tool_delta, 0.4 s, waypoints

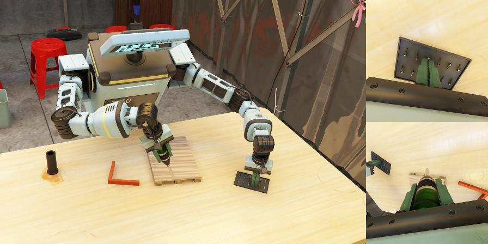R 9 925 1204, 33 93 16, -84 37 -39, 38. L 411 1135 1334, 0 100 -1, -98 0 21, 2. Base. Camera 1150, 5 54 84, 100 -9 0

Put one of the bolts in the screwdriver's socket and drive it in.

R500500499499501500463 L507513482499500501498 B499500500
